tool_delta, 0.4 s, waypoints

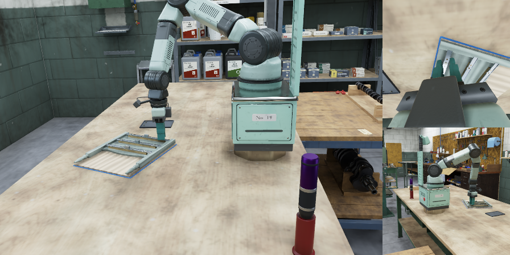R -141 482 1288, 0 100 0, -1 0 -100, 19. Camera 1284, -2 33 94, 100 5 0

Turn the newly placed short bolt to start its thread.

R500500500500500495500
